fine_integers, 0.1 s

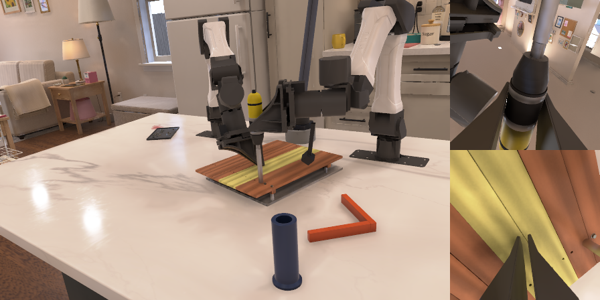R 347 67 55, 20 35 -92, 46 79 40, 8. L 428 114 177, 44 -90 0, 90 44 0, 32. Camera 1110 585 411, -73 -60 -32, -61 79 -10
34677,6687,5482,7813,28757,6002,766,42764,11355,17711,8682,13955,-8650,3162

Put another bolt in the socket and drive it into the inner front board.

34679,6668,5492,7830,28760,6005,779,42718,11385,17927,8693,13925,-8658,2647
